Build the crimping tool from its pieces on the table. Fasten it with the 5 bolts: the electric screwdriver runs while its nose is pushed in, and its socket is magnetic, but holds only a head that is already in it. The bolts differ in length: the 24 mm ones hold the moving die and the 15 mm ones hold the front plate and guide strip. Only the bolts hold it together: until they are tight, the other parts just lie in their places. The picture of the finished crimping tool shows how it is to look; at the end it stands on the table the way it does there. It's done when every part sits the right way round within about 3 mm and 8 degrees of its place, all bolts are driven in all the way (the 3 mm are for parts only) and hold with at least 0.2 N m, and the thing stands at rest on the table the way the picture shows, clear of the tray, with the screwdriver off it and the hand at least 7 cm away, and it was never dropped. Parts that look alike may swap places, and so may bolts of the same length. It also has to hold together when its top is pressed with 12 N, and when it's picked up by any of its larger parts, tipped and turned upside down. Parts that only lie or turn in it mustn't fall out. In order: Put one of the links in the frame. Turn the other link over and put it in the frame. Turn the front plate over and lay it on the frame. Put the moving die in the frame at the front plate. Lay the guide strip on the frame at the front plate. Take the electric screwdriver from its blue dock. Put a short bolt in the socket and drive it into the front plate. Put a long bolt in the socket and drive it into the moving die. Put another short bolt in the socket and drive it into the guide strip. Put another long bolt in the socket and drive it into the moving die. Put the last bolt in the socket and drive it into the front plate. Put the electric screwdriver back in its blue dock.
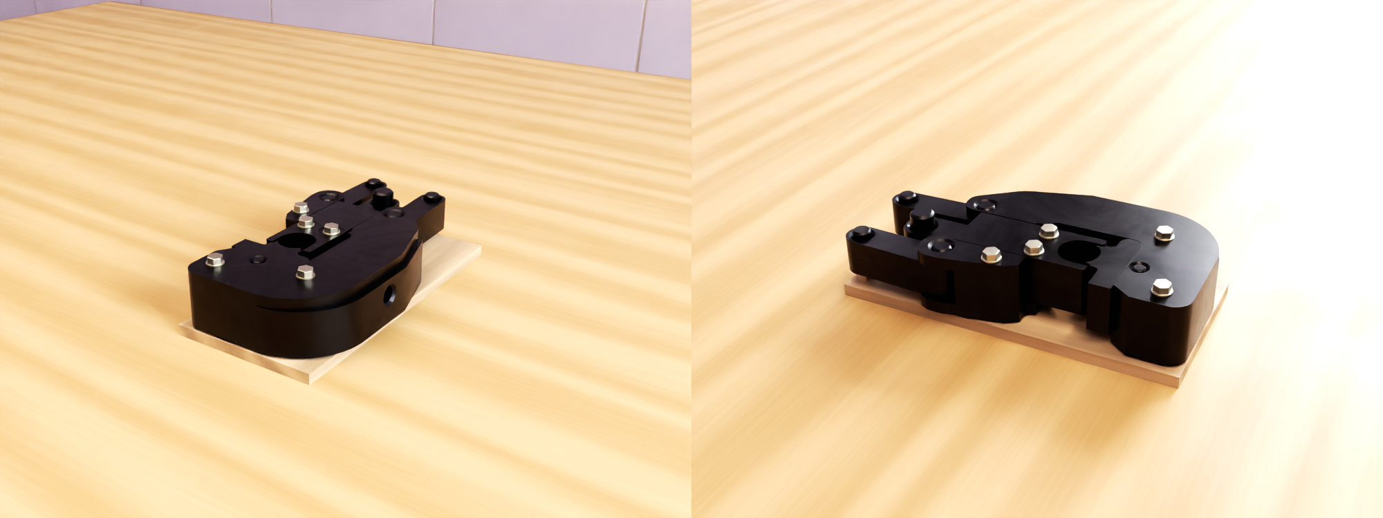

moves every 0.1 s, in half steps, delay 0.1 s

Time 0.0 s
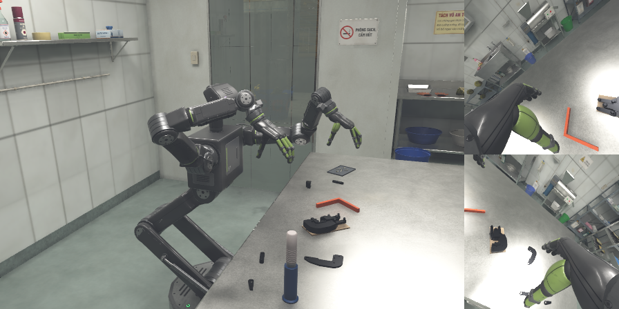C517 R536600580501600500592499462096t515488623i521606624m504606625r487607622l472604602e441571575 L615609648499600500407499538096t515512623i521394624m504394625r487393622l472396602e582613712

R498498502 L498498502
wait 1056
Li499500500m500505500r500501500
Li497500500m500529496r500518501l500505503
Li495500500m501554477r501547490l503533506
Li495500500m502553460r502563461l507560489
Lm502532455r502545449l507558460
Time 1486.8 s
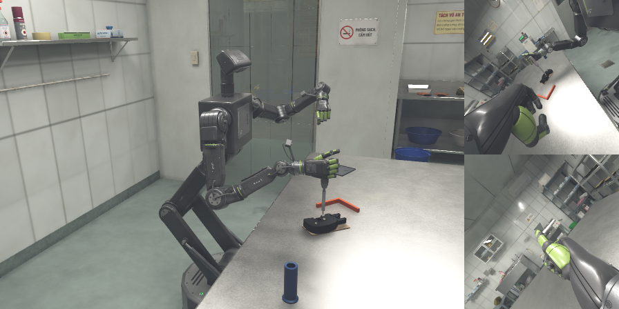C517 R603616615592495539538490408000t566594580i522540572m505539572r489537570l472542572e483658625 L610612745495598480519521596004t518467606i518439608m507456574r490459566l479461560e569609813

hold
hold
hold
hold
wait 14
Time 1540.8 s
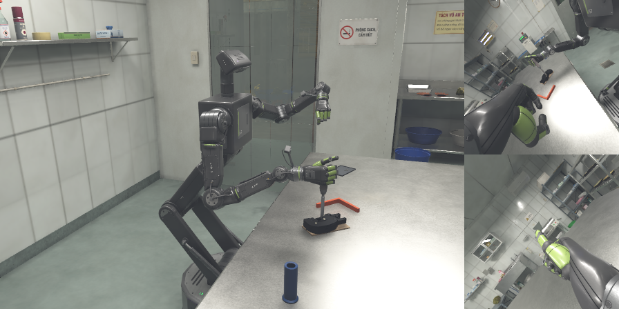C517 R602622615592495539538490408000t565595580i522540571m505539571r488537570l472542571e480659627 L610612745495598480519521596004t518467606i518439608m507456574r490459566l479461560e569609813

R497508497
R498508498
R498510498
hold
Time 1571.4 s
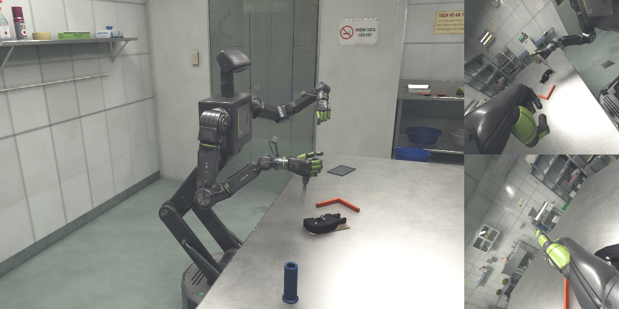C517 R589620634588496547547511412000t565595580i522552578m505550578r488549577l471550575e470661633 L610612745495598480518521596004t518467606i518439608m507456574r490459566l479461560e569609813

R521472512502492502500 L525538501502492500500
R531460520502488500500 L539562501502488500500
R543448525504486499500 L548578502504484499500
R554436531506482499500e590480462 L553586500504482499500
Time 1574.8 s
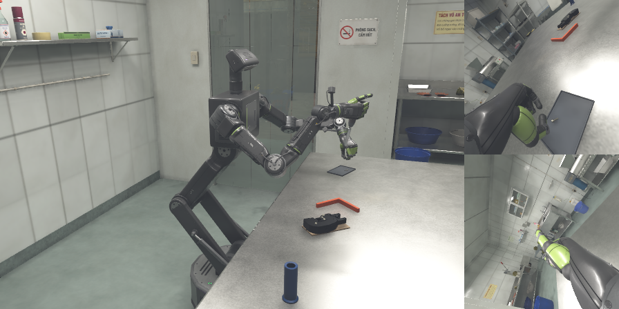C517 R641569684554482582584518449000t565595580i522552578m505550578r488548577l471550575e543628639 L655667767502599489480512597004t518467606i518439608m507456574r490459566l479461560e582626820

hold
hold
hold
hold
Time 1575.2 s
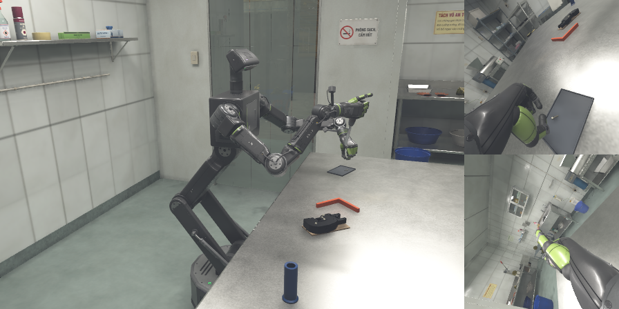C517 R642569685554482582584518449000t565595580i522552578m505550578r488548577l471550575e544628639 L656667768502599488479512597004t518467606i518439608m507456574r490459566l479461560e582626820

hold
hold
hold
hold
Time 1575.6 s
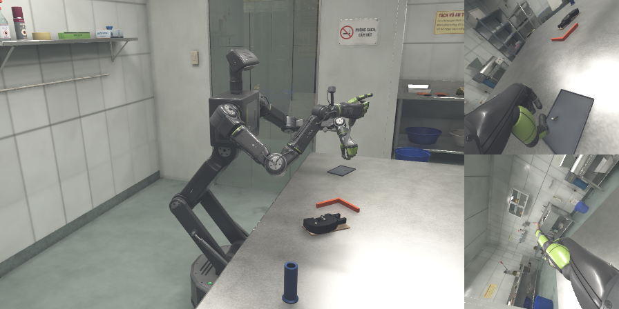C517 R642569685554482582584518449000t565595580i522552578m505550578r488548577l471550575e544628639 L656667768502599488480512597004t518467606i518439608m507456574r490459566l479461560e582626820

hold
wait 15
L498502498
L500516498
L499532496
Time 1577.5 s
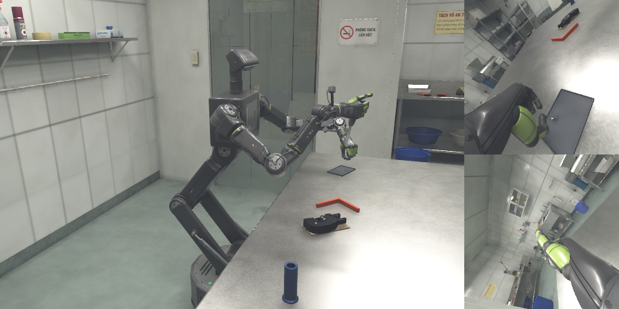C517 R642569685554482582584518449000t565595580i522552578m505550578r488548577l471550575e544628639 L656669768502599488479512597004t518467606i518439608m507456574r490459566l479461560e582627819

L499544494500498500500
L499548494
L499540494
L499530494
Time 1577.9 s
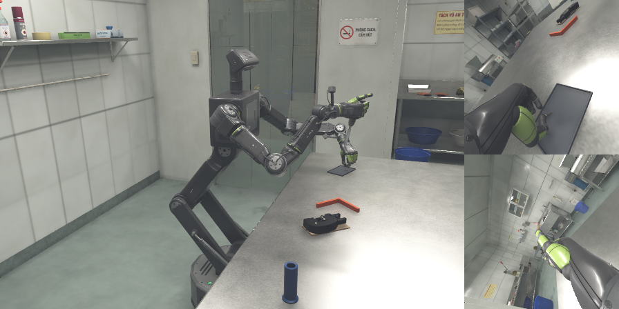C517 R642569685554482582584518449000t565595580i522552578m505550578r488548577l471550575e544628639 L656678767502599488479512597004t518467606i518439608m507456574r490459566l479461560e581629817

L497520497
L497514497
hold
hold
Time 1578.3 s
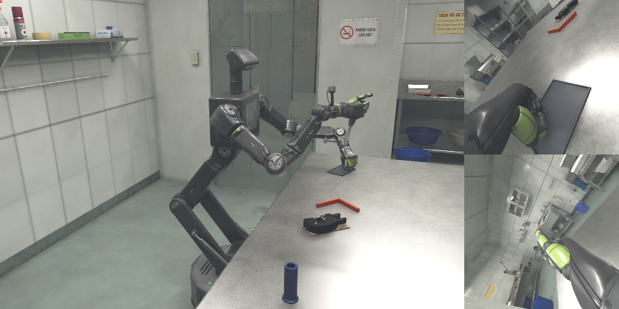C517 R642569685554482582584518449000t565595580i522552578m505550578r488548577l471550575e544628639 L656683766502599488479512597004t518467606i518439608m507456574r490459566l479461560e581631815

hold
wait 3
L498498500
L498500500
L498502498
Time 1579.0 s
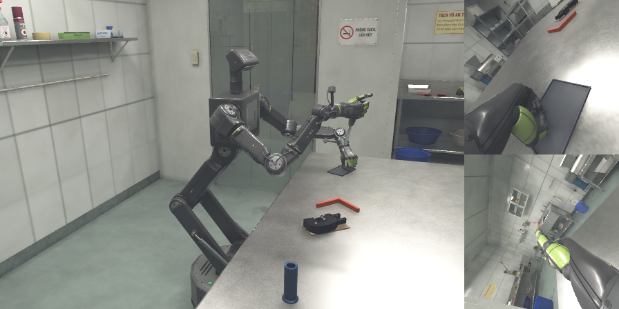C517 R642569685554482582584518449000t565595580i522552578m505550578r488548577l471550575e544628639 L656683767502599488479512597004t518467606i518439608m507456574r490459566l479461560e581631814

L498504498
L496504499
L496506499t500501501
hold
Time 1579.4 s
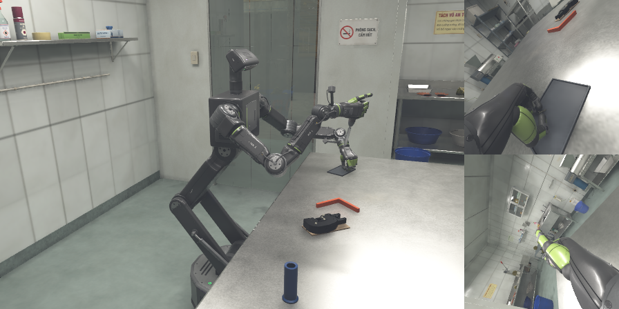C517 R642569685554482582584518449000t565595580i522552578m505550578r488548577l471550575e544628639 L656683767502599488478512597003t517466605i518439608m507456574r490459566l479461560e581631814

Lt500501502
hold
Lt500502503
hold
Lt500502503e499508488
Lt500500502i500501500
Lt500499500i500502499m500500499r500500499l500500499
Lt501496498i501504498m500500497r500500497l500500498
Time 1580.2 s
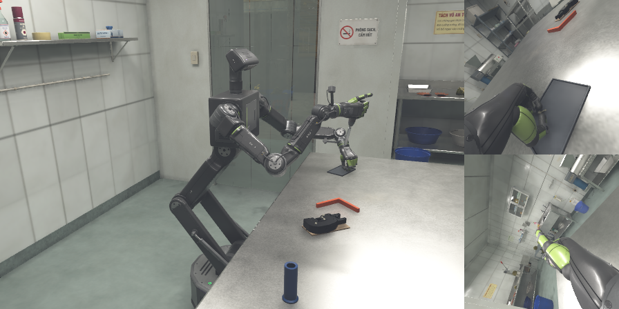C517 R642569685554482582584518449000t565595580i522552578m505550578r488548577l471550575e543628639 L656683767502599488478512597003t518466606i518440608m507456574r490459566l479461560e581632813

Lt501494498i501506498l501500497
L497504497i501505498m500500497r500500497
Lm500500497r500500497l501500497
Lt500497499i500502499m500500497
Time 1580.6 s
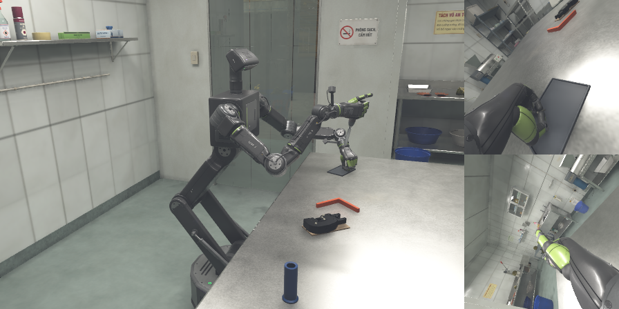C517 R642569685554482582584518449000t565595580i522552578m505550578r488548577l471550575e543628639 L656684767502599488479512597000t518461604i519445605m507456571r490460564l479461557e581632813

Lt500497500i500502500m500500497r500500497l500500498
Li500503500m500500497r500500497l500500498
Lt500500501i500501500m500500497
Li500501500r500499498l500499499
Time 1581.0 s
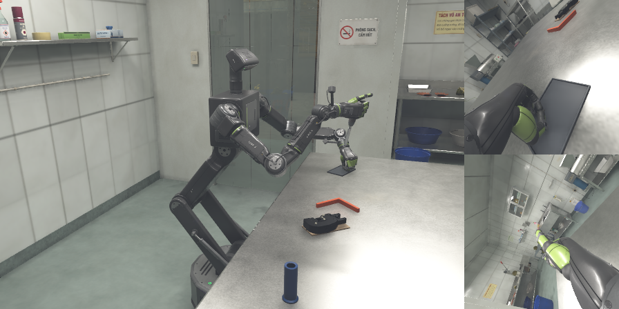C517 R642569685554482582584518449000t565595580i522552578m505550578r488548577l471550575e543628639 L656684766502599488479512597000t518460604i519446606m507456567r490460560l479461554e581632813

Lr500498499
Lt500499500m500500501r500499500
hold
Li500502500r500500501l500500501
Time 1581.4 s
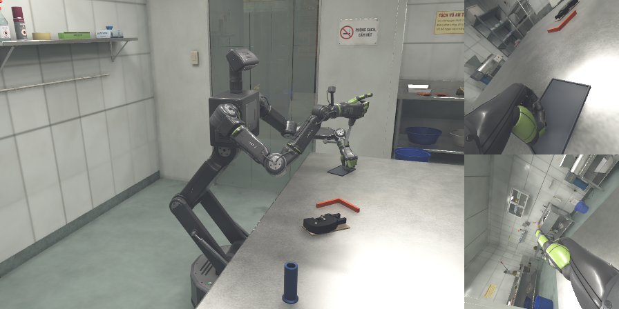C517 R642569685554482582584518449000t565595580i522552578m505550578r488548577l471550575e543628639 L656684766502599488479512597000t518460604i519446606m507456566r490459560l479460554e581632813

Lm500500501
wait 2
L496498501
L498492500
L498482500t500498500
L498472498t500497500i500502499
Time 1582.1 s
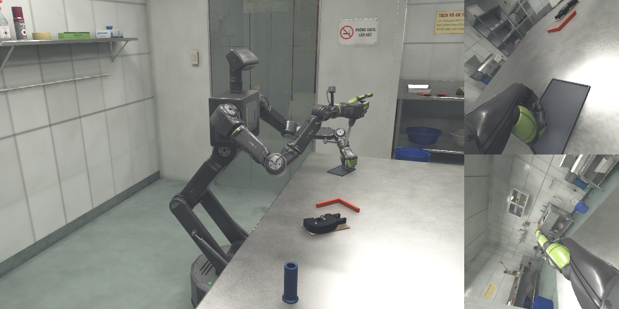C517 R642569685554482582584518449000t565595580i522552578m505550578r488548577l471550575e543628639 L656683767502599488479512597000t518460605i519446607m507456567r490459560l479460554e581632813

L497468497t500497499i500503498r500500499
L495468497t501496499i501504498m500499499l500499499
L496476499t500495498i501505497m500499498r500499498l500499498
L498488498i501506497m500500497r500499498
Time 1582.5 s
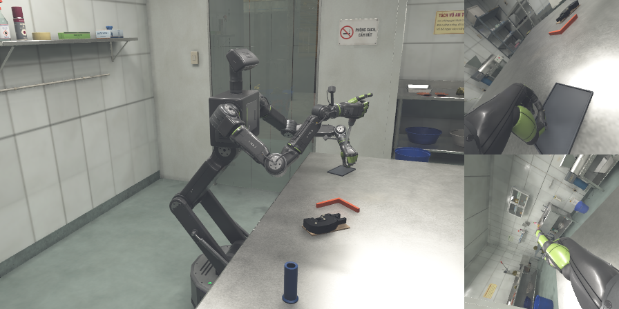C517 R642569685554482582584518449000t565595580i522552578m505550578r488548577l471550575e543628639 L656677766502599488479512597000t518460605i519446607m507456566r490459559l478459554e581631815

Lm500500497r500499498l500499498
Lt501495498
Lr499499498
hold
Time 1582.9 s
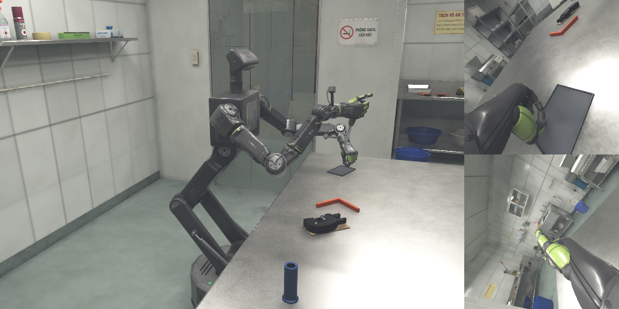C517 R642569685554482582584518449000t565595580i522552578m505550578r488548577l471550575e543628639 L656677766502599488479512597000t518459605i519446607m507456563r490457557l478458552e581630815

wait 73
Li501506496
hold
hold
L494492493499502496500t501491495i502510494
L489484480498506492500t502488493i503512492
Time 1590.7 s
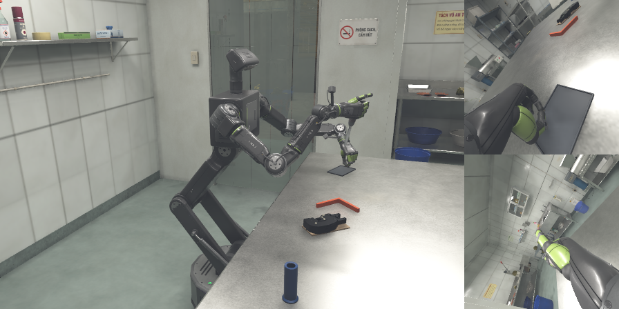C517 R642569685554482582584518449000t565595580i522552578m505550578r488548577l471550575e543628639 L656677766502599488479512597000t518459606i519446607m507455563r489457556l478458551e581631815

L484474465497512486500
L479466451495518479500i502513491
L475462442494522475500
L472460437492522473500
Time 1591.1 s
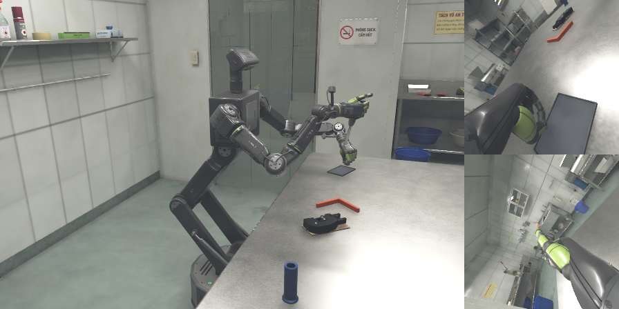C517 R642569685554482582584518449000t565595580i522552578m505550578r488548577l471550575e543628639 L653671758513598485491516598000t518459606i519446607m507456563r489457556l478458551e578633816

L469458433492522473500
L470458431494524473500
L470458431494524475500
L471458433492524473500
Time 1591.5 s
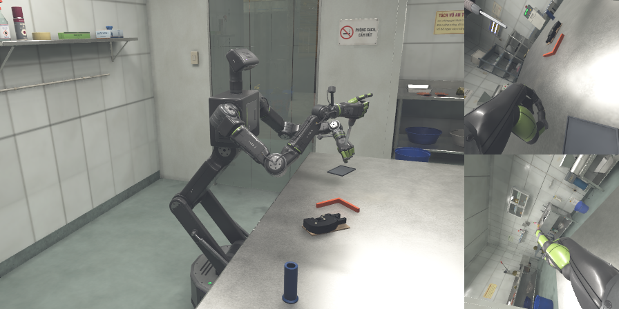C517 R642569685554482582584518449000t565595580i522552578m505550578r488548577l471550575e543628639 L649664745528594478509520598000t518459606i520446607m507456563r489457556l478458551e577635816

L471458435492524473500
L471460435492522473500
L473458432492522473500
L471460435494524473500
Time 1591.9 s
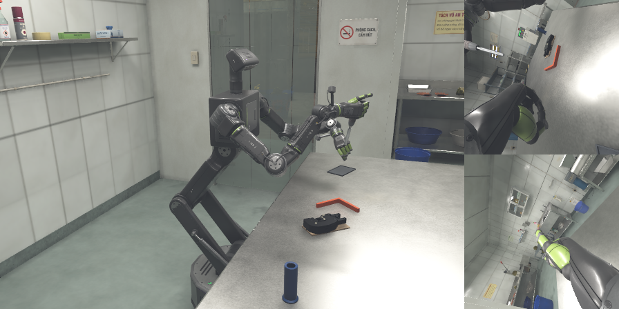C517 R642569685554482582584518449000t565595580i522552578m505550578r488548577l471550575e543628639 L643654728543584466532521592000t518459606i520446607m507456563r489457556l478458551e578637811

L471460435494524473500
L471458435492524473500
L473456434492524473500
L475458434494522473500
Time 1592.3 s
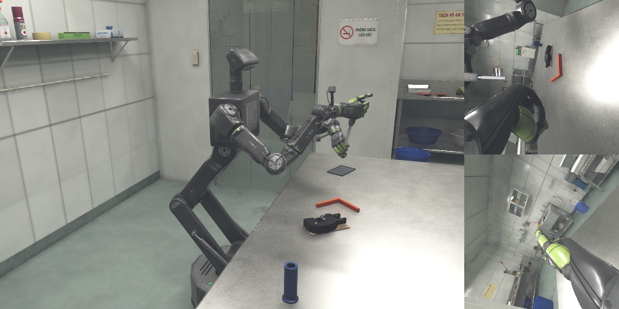C517 R642569685554482582584518449000t565595580i522552578m505550578r488548577l471550575e543628639 L638645714551572454552517584000t518459606i520446607m507456563r489457556l478458551e580638804

L475460432494522473500
L475456432492524473500
L473458434492524473500
L470462437494522473500
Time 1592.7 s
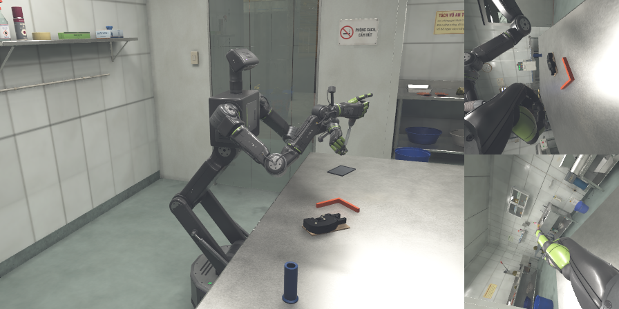C517 R642569685554482582584518449000t565595580i522552578m505550578r488548577l471550575e543628639 L633636699556559441568508573000t518459606i520446607m507456563r489457556l478458551e584638795

L473466444494520475500
L480470455494518481500
L486476466495514485500
L486482474497510488500
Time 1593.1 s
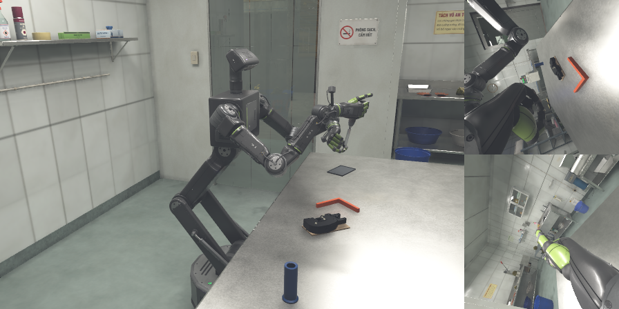C517 R642569685554482582584518449000t565595580i522552578m505550578r488548577l471550575e543628639 L629629687555547431578499562000t518459606i520446607m507456563r489457556l478458551e587636788

L490488484499506494500
L495494495500502498500
hold
hold
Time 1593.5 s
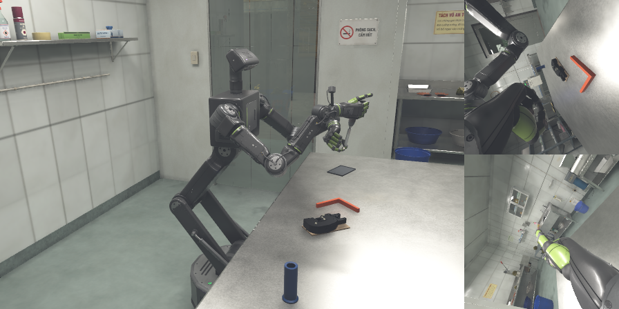C517 R642569685554482582584518449000t565595580i522552578m505550578r488548577l471550575e543628639 L628627684555544429580496559000t518459606i520446607m507456563r489457556l478458551e587636787

L498498500
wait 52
Lt502488493
hold
hold
hold
hold
hold
hold
hold
hold
hold
hold
hold
hold
hold
hold
hold
hold
hold
L498492498500500498500
L499486496
L501480496500500498500
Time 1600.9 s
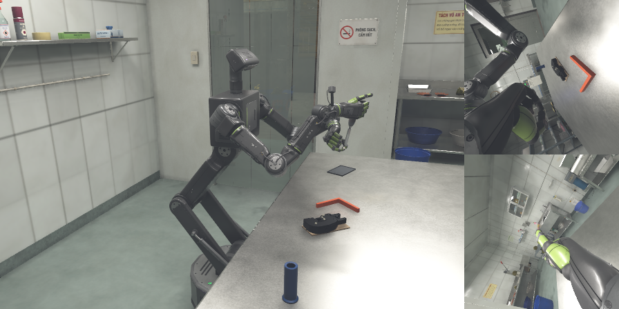C517 R642569685554482582584518449000t565595580i522552578m505550578r488548577l471550575e543628639 L628626683555543429580495559000t518459606i520446607m507456563r489457556l478458551e588635786

L501480496500500498500
L499484496
L498490498
L498492500
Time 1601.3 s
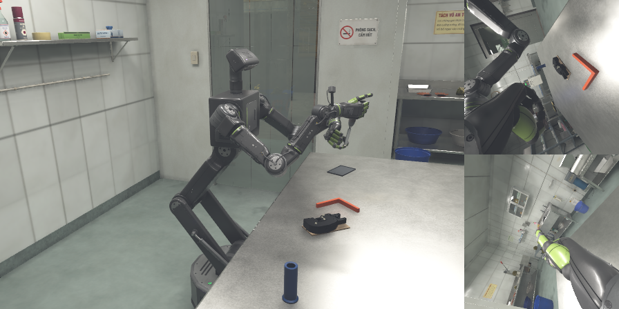C517 R642569685554482582584518449000t565595580i522552578m505550578r488548577l471550575e543628639 L628623683556543429580495559000t518459606i520446607m507456563r489457556l478458551e589634785

L498494500
L498494498
hold
L498494498500496498500
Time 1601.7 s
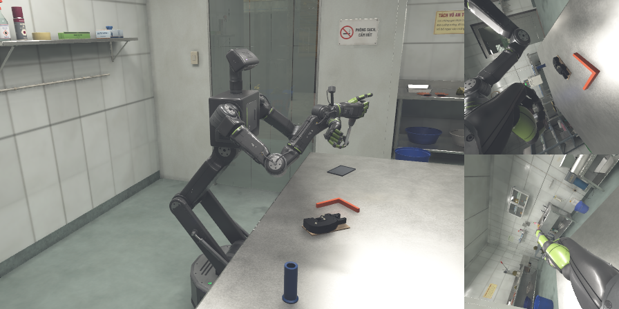C517 R642569685554482582584518449000t565595580i522552578m505550578r488548577l471550575e544628639 L628622683556543429580495559000t518459606i520446607m507456563r489457556l478458551e589634785

L498496500501486496500
L498496500503480493500
L496496501503480493500
L496496501501480496500
